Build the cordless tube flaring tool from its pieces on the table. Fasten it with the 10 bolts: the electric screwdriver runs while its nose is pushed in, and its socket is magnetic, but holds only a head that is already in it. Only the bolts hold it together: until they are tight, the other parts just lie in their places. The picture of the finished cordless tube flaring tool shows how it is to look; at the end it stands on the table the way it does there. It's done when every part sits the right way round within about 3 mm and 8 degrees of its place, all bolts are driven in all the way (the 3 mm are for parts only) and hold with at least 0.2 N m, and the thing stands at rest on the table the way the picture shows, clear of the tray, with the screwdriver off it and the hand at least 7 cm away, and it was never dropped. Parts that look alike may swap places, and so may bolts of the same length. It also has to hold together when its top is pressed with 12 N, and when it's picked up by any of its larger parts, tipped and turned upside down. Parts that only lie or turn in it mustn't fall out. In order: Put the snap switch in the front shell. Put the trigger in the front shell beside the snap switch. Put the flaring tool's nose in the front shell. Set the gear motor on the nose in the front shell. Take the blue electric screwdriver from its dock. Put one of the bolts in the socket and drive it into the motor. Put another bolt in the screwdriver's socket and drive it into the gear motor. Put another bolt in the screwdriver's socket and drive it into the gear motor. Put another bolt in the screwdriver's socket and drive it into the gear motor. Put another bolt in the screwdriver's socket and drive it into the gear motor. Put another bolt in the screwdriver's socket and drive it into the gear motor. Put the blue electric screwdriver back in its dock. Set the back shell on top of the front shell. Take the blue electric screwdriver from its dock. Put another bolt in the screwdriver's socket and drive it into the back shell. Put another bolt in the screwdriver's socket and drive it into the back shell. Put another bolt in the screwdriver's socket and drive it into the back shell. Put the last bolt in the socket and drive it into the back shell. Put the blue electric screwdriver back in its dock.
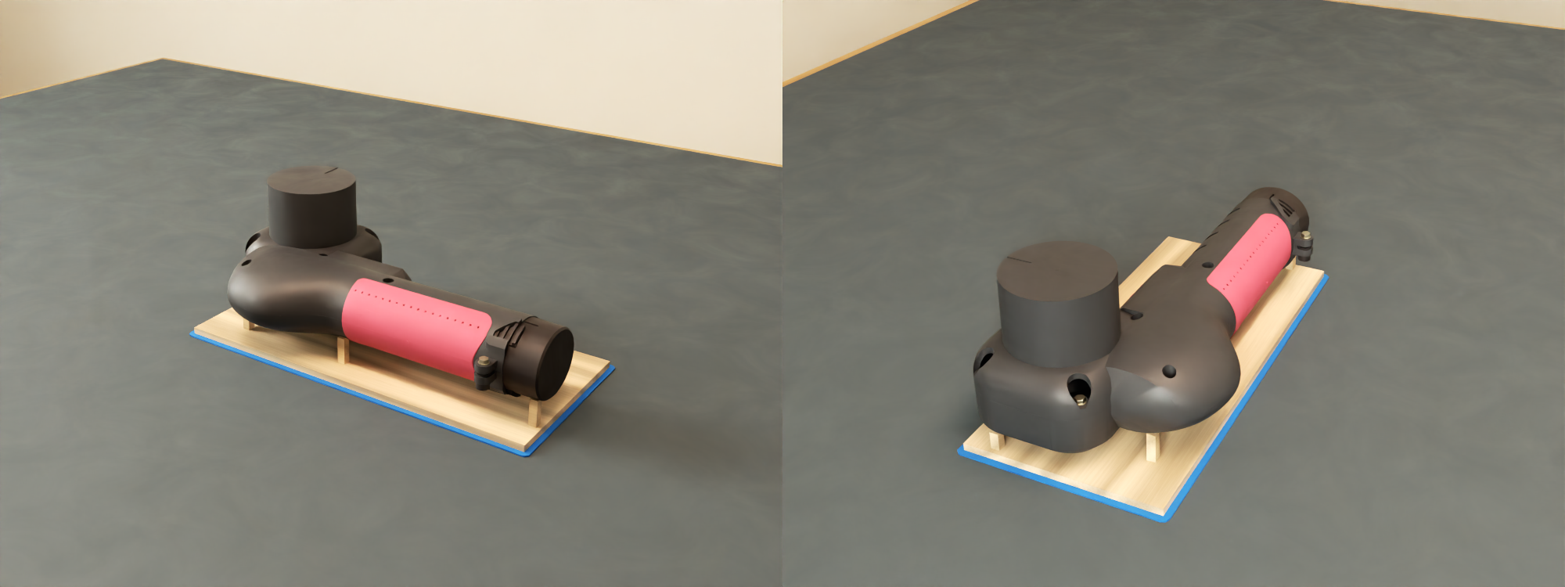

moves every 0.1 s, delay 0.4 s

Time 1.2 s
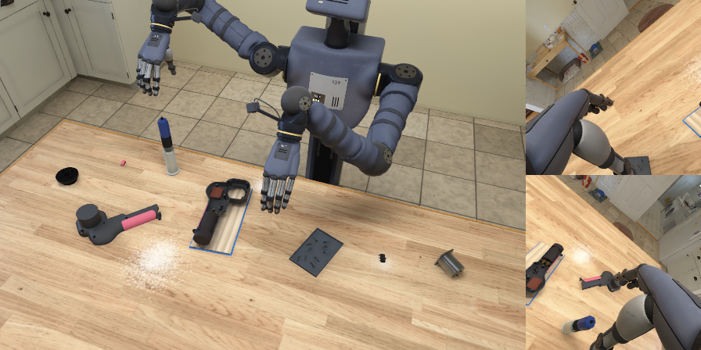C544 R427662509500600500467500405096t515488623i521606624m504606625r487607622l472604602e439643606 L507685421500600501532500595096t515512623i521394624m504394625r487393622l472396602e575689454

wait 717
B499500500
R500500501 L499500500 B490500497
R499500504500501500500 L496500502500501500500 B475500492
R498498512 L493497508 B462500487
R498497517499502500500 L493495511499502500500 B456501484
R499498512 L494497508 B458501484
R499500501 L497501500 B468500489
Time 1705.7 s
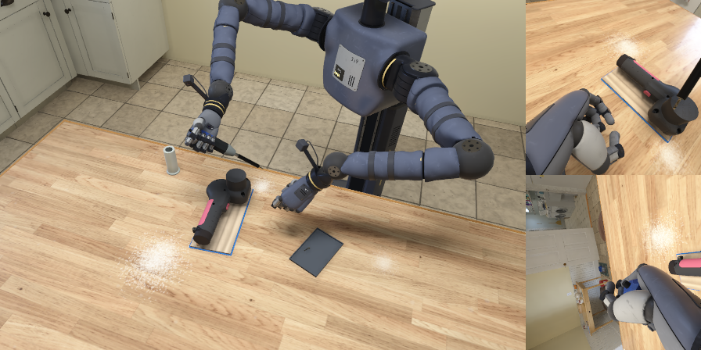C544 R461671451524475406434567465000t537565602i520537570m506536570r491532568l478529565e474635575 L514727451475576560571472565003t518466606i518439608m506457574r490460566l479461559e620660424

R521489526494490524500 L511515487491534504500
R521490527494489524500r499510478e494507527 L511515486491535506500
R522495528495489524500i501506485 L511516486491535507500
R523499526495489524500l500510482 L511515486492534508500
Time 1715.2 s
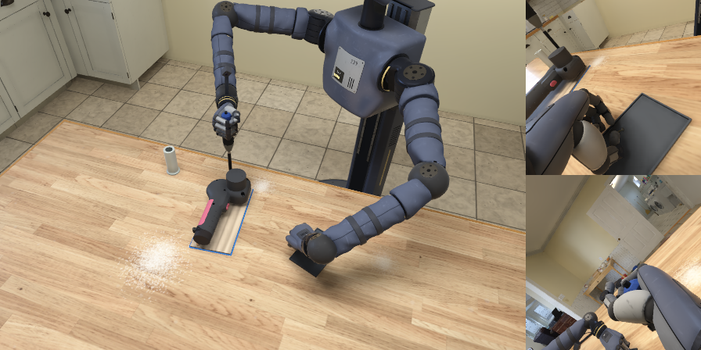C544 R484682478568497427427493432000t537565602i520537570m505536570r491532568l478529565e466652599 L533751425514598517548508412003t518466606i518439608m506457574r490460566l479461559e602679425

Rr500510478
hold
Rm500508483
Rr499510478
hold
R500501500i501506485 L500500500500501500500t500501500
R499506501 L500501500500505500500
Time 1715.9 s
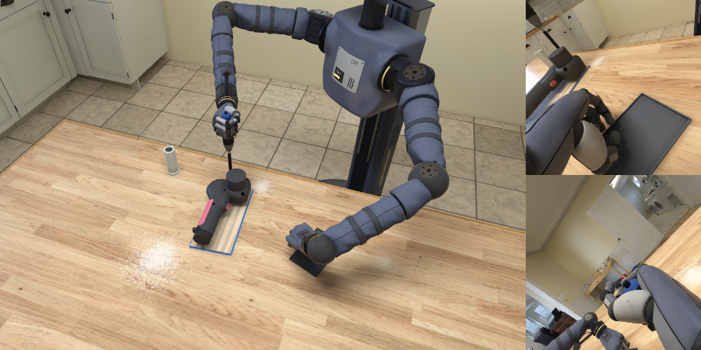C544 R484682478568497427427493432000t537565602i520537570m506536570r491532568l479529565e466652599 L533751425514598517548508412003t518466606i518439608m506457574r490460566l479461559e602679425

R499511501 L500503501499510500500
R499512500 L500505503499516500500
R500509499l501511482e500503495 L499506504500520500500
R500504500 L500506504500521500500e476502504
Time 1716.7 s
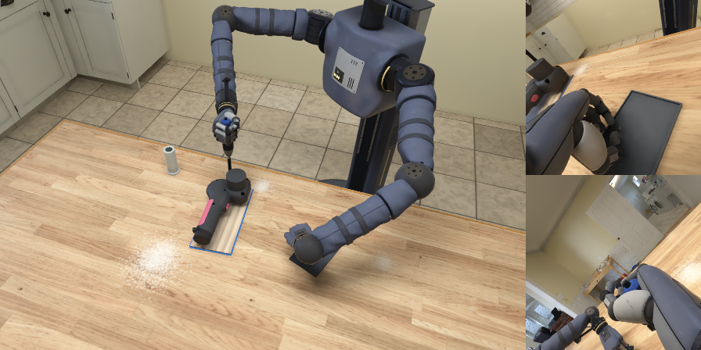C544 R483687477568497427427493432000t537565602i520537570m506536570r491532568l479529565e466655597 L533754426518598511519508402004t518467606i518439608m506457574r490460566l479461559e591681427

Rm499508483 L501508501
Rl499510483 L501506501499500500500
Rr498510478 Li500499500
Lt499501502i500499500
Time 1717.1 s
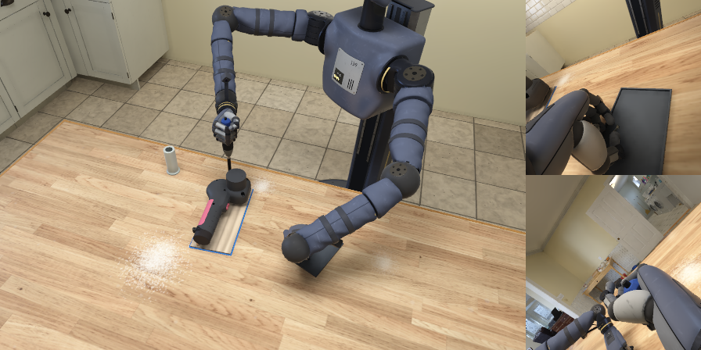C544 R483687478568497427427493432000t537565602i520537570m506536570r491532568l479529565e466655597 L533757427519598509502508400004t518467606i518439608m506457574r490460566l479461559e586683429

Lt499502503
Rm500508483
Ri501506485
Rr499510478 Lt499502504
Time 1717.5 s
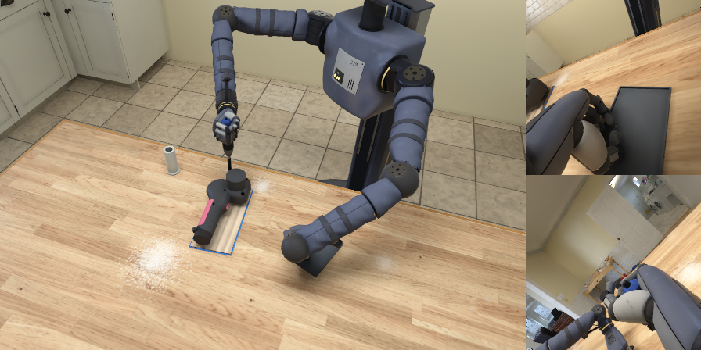C544 R483687478568497427427492432000t537565602i520537570m505536570r491532568l479529565e466655597 L533757427519598508502507400003t518466605i518440607m506457574r490460566l479461559e586683429

Lt499503504
Li499499501
Lt498503504
hold
Rm501508483 Lt498504504
hold
Ri502506485 Lt498504504
hold
Rr499510478 Lt498504504i500500499
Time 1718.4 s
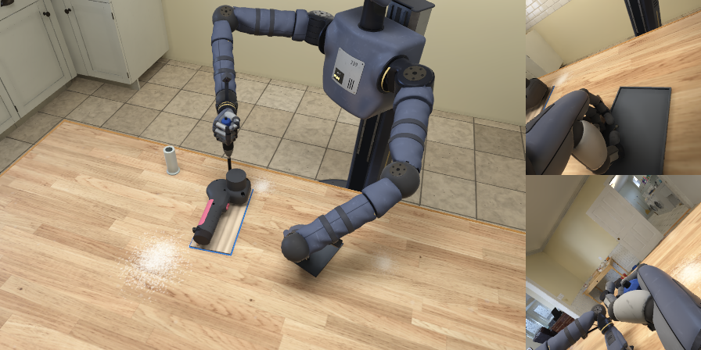C544 R483687478568497427427492432000t537565602i520537570m506536570r491532568l479529565e466656597 L533757427519598507502507400004t518466606i518438608m506457574r490460566l479461559e586683429

hold
Rm500508483 Lt498505504
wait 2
Ri501506485
hold
Lt497505504
hold
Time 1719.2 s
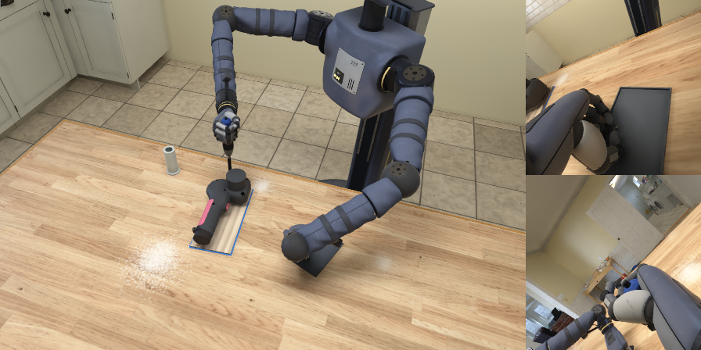C544 R483687478568497427427492432000t537565602i520537570m506536570r491532568l479529565e466656597 L533757427519598507502507400004t518467606i518438607m506457574r490460566l479461559e586683429

hold
Lt497506503
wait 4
Rl500510483
Ri500506485 Lt498505503
Lt498504503
hold
R500501498m499508483 Lt498504502
R500502498
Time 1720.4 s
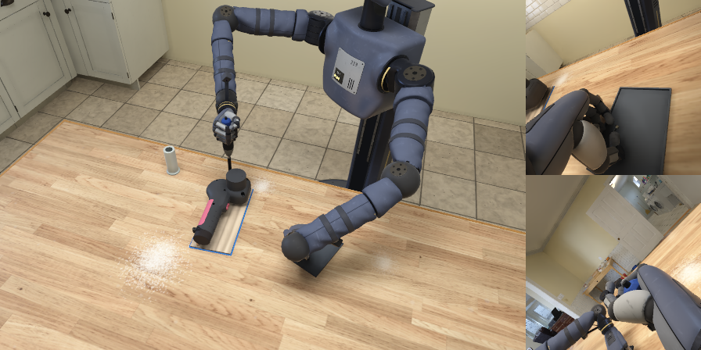C544 R483687478568497427427492432000t537565602i520537570m506536570r491532568l479529565e466655597 L533757427519598507502507400005t517467606i518438607m506457574r490460566l479461559e586683429

R500503497
R499503498i501506485r500510478 Lt499504502
Rm500508483 Lt500498500i501504498m500500499r500500499l500500499
R500500499 Lt501493498i502508496m500500497r500500497l500500497
R501500499 Lt501490497i502510495
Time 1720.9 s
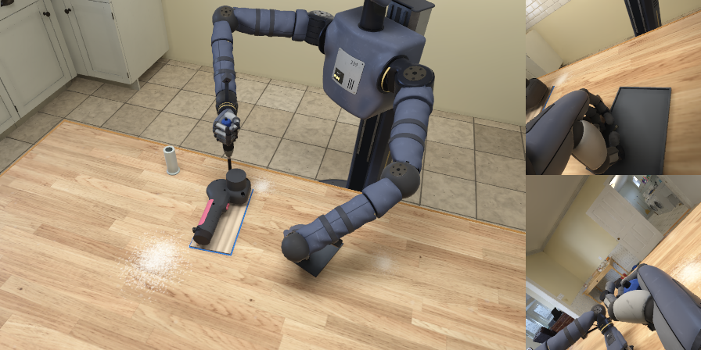C544 R483688477568497427427492432000t537565602i520537570m505536570r491532568l479529565e466656597 L533757427519598507502507400005t517467605i518439607m506457574r490460566l479461559e586683429

R501500500r499510478 Li501507497m500500497r500500497
R500500501 Lt500498500i500502501m500500497r500500497l501499498
Lt499505503i498495504m500500497l501499498
R498501499 Lt499508504i498491505m500501503r500500502l500500502
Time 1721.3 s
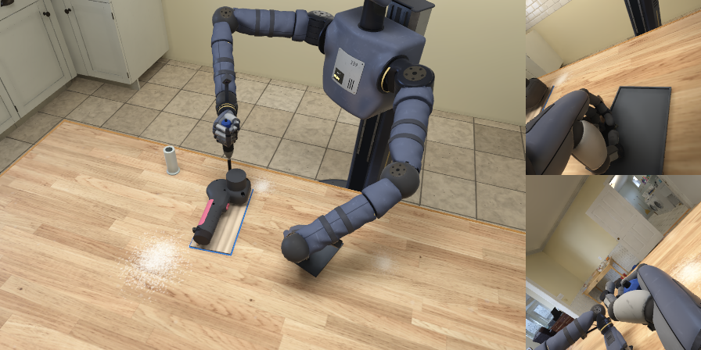C544 R483688477568498427427493432000t537565602i520537570m505536570r491532568l479529565e466656597 L533757427519598508502507400000t518464603i519443605m506457572r490460564l479461558e586683429

Li497490506l500500502
R500500498e500497496 Lt500507504i498490506r500501503
R501499497m501508483 Lt499507504i498493504m500499502r500500502l500500502
R502500498l501511483 Li499494503r500500502
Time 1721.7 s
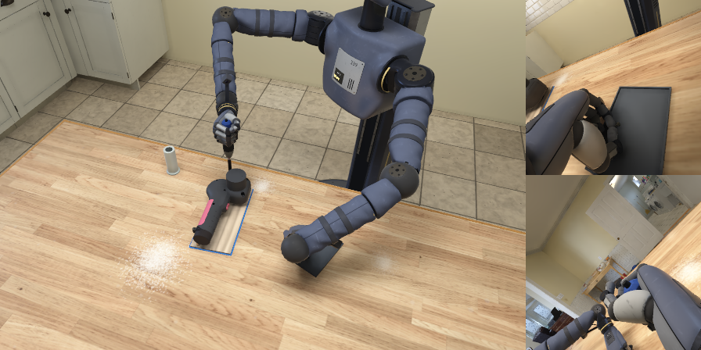C544 R483688477568498427427493432000t537565602i520537570m505536570r491532568l479529565e466656597 L533758427519598508502508400000t518461603i520446603m506457569r490460561l479460555e586683429

R502501500i502506485 Lt499507503
R501500501 Li499495502m500499501
R499500501
R498500501m500508483 L501503500
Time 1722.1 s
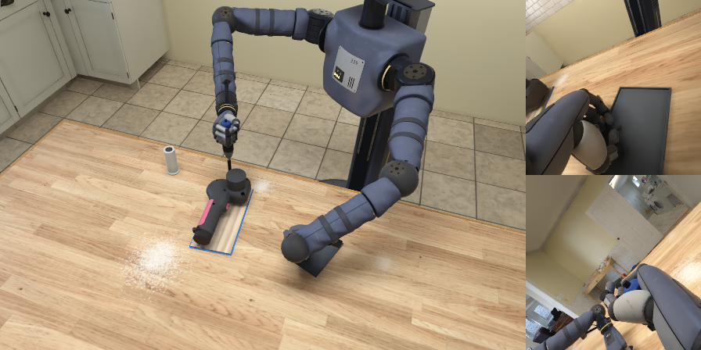C544 R483688477568498427427493432000t537565602i520537570m506536570r491532568l479529565e466656596 L533757427519598508502508400001t518465605i518439608m507457573r490460564l479460558e585683429

R498500500 Lt500506503
R499500499l499510483e500507503
R500501498 Li499498501
Ri501506485r498510478
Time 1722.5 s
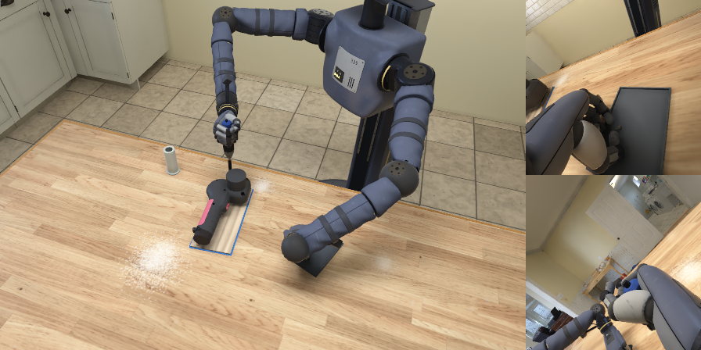C544 R483689478568498427427492432000t537565602i520537570m506536570r491532568l479529565e466656597 L533757427519598508502508400005t517467605i518437608m507456574r490460566l479460559e585682429

Re499503502
Lt499503502i499499501
hold
Li500501500
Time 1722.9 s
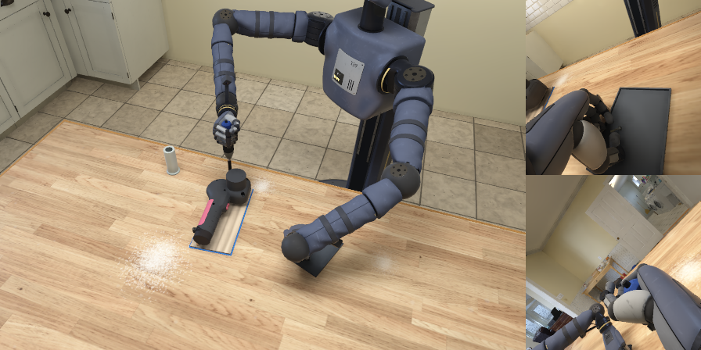C544 R483689477568498427427493432000t537565602i520537570m506536570r491532568l479529565e466658597 L533757427519598508502507400007t518468606i518437609m507456574r490460566l479460559e586683429

Rr499510478 Lt500501501
Lt499500500i500501500
Li500501500
Ri500506485 Lt499499499
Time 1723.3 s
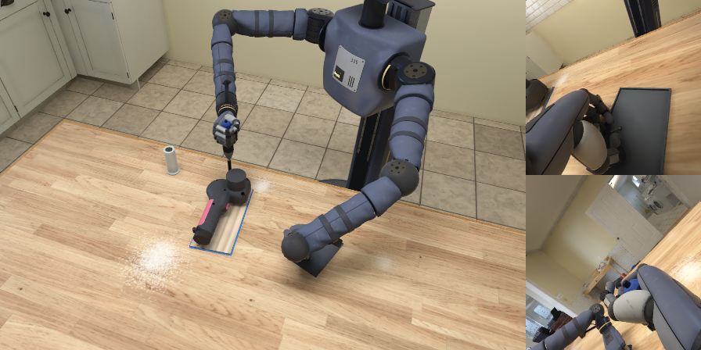C544 R483689477568498427427493432000t537565602i520537570m506536570r491532568l479529565e465659598 L533757427519598508502507400008t518469606i517437609m507456574r490460566l479460559e585682429

R500499500500500501500m499508483 Li500501499
Li500501499
R500500499 Li500501500
Li500501500
Rm500508483
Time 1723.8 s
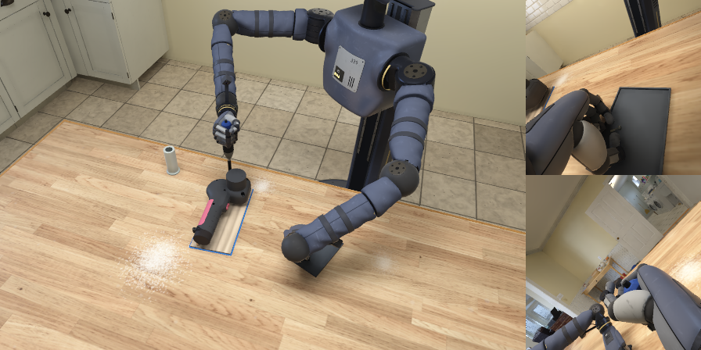C544 R483689477568498427427493432000t537565602i520537570m506536570r491532568l479529565e465659598 L533757427519598508502507400006t517468605i518438608m507456574r490460566l479460559e585682429

Ri501506485
hold
hold
hold
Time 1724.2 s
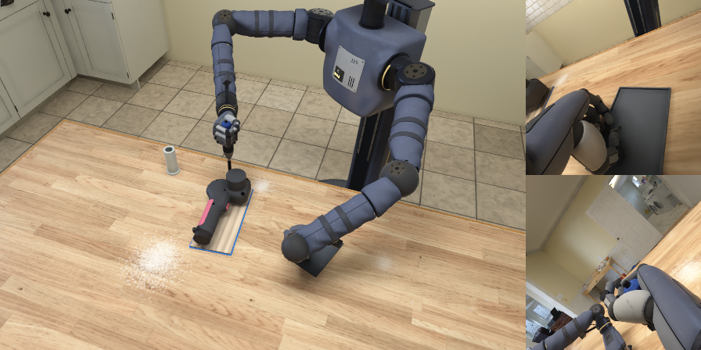C544 R483689477568498427427493432000t537565602i520537570m505536570r491532568l479529565e465659598 L533757427519598508502508400005t517468604i518439608m507456574r490460566l479460559e585682429

hold
R500499500
Lt501500500
hold
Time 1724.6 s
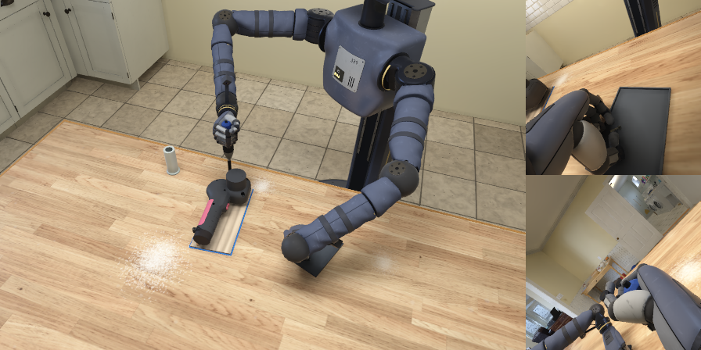C544 R483689477568498427427493432000t537565602i520537570m505536570r491532568l479529565e465659598 L533757427519598508502508400005t517468604i518439607m507456574r490460566l479460559e585682429

Rm501508483 Li500500501
hold
hold
Ri502506485 Lt499500501
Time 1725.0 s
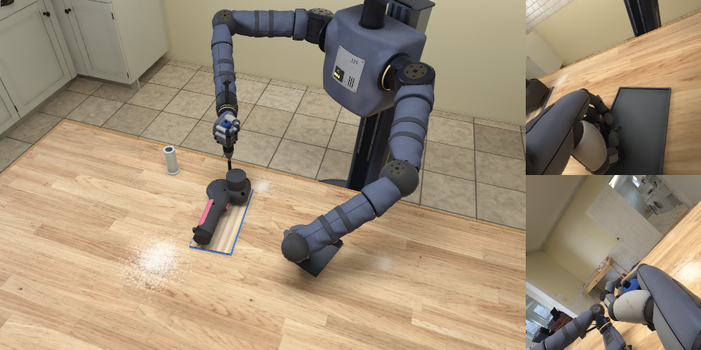C544 R483689477568498427427493432000t537565602i520537570m506536570r491532568l479529565e465659598 L533757427519598508502508400005t518468604i518439607m507456574r490460566l479460559e585682429

hold
Lt499499501i499500501
Rm500508483 L501505500
Lt500500502
hold
Rr500510478 Lt500501503
Ri501506485 Lt500501503
Lt500501503i500499500
Rr499510478 Lt500502503
Lt499502504
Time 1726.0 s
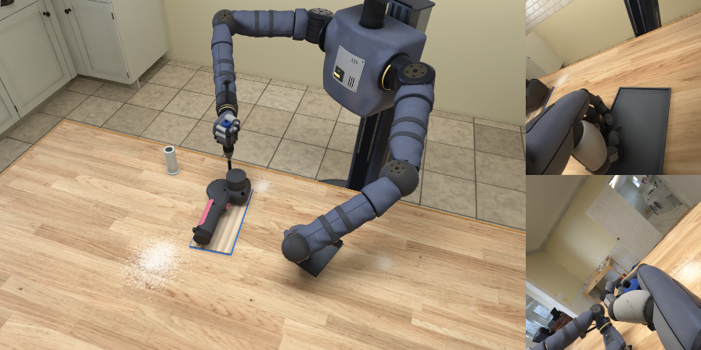C544 R483689477568498427427492432000t537565602i520537570m506536570r491532568l479529565e465659598 L533757427519598508502508400003t518466605i518439608m507456574r490460566l479460559e585682429

R500500499 Lt499503504i499499500
R500501499
Lt499504504
R500501499 L501506500i500501500
Lt499504504
Lt498505504
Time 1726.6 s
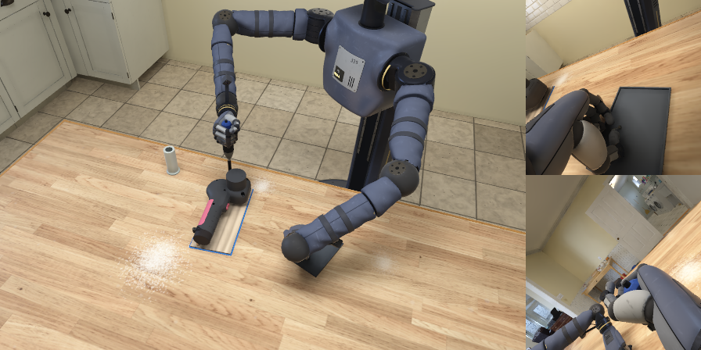C544 R483689477568498427427492432000t537565602i520537570m506536570r491532568l479529565e465660598 L533757427519598507502507400003t518466606i518438608m507456574r490460566l479460559e585682429

hold
Ri500506485 Lt498506504
hold
Rm499508483
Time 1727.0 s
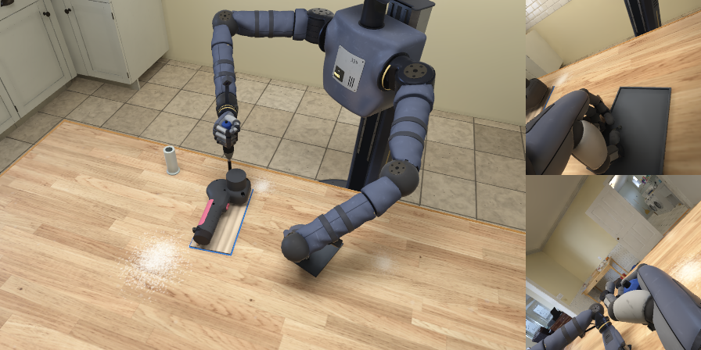C544 R483690477568498427427492432000t537565602i520537570m506536570r491532568l479529565e465660598 L533757427519598507502507400003t518466606i518439608m507456574r490460566l479460559e585682429

R500500499 Lt499498502i501505500
R500502499 Lt499497501
R500504499 L501507499t500497500i501506499
R500505499t497509495i501506485m500508483 Li500505499
R500505499r498510478 Li500505500
R499508499 Lt499500502
R498508499 L500505501t499499502
Lt499501501i500501500
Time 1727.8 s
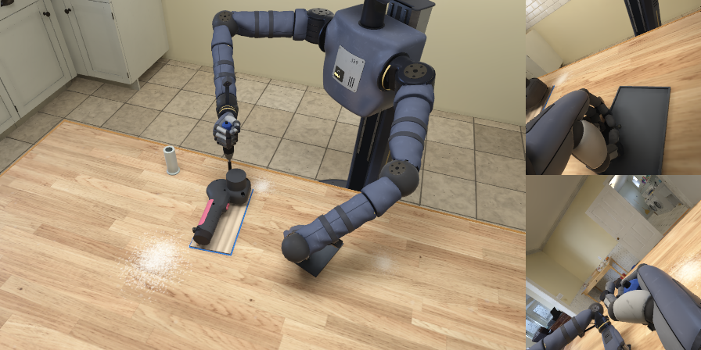C544 R484691477568498427427492432000t537565602i520537570m505536570r491532568l479529565e465660598 L533757427519598507502507400000t518463605i519444608m507456574r490460566l479460559e585682429

Rr499510478 Lt500496498i501506496m500500498r500499499l500500499
R498506499m500508483 Lt501491495i502510493m500500497r500500497l500500497
Rt497509494 L500504501t501489494i502511492m500500497
L500499501t501488494i502512492m500500497r500500497
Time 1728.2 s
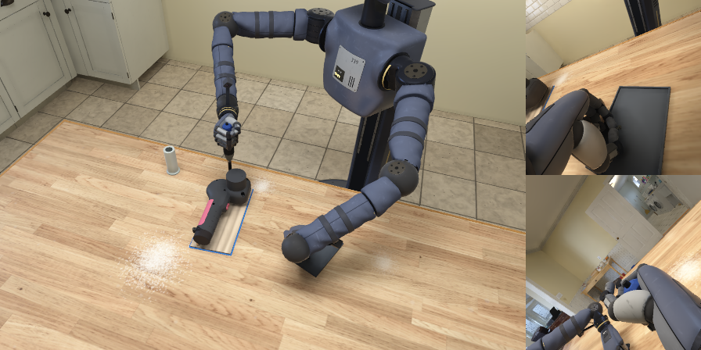C544 R484692477568498427427492432000t537565603i520537570m505536570r491532568l479529565e465661597 L533757427519598507502507400000t518462605i519448608m507456574r490460566l479460559e585682430

R499505500 L499495500i502512493m500500497r500500497l501499498
R499505501 L499490500m500500497l501499498
L500488500m500500497r500500497l501499498
Ri501506485 L500489500m500500497l500500498
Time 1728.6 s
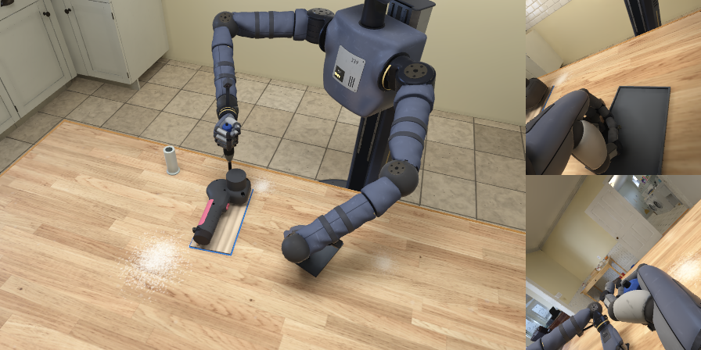C544 R484692477568499427427493432000t537565602i520537570m505536570r491532568l479529565e465661597 L533757427519598507502507400000t518462605i520449607m507456571r490460563l479460556e585682429

L499492499m500500497r500499497l500500498
Lt502487492m500500497l500500498
R499506500t497509494 L499499500m500500497
Lm500499498r499499499l500499499
